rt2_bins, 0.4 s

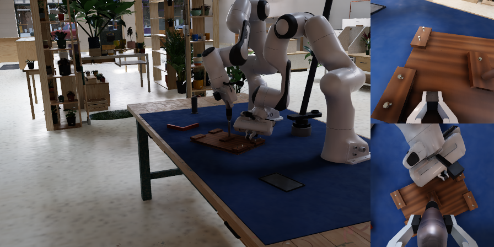R 398 -35 198, -37 0 -93, 0 100 0, 34. L 314 14 30, 65 49 -58, 60 -80 0, 0. Camera 1181 1678 610, -30 -92 -26, -95 32 -3

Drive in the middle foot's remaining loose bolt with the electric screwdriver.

0 128 128 128 128 128 128 255 128 128 128 128 128 128 254
